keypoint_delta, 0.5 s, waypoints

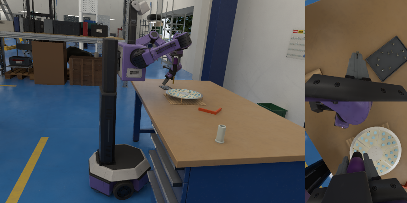R 207 240 1882, 2 97 26, 100 0 -6, 37. L 143 452 2062, -45 87 21, 44 1 90, 2. Base. Camera 523, 2 29 96, 100 -8 0

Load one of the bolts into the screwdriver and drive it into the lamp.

R500499500536500498462500502 L516522490420447386450447393 B500500500
